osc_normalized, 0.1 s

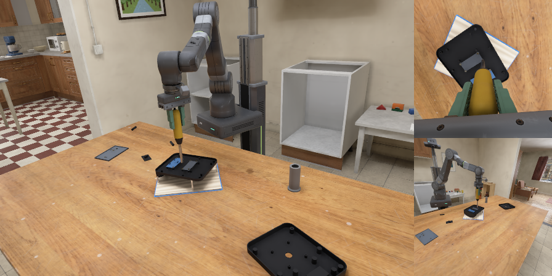R 520 381 259, 0 -2 -100, 99 11 -1, 34. Base. Camera 930 1305 630, -46 -79 -40, -85 53 -8

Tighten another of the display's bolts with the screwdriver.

[-0.013, -0.001, 0.018, 0.000, 0.000, 0.042, 1.00, 0.000, 0.000, 0.000]
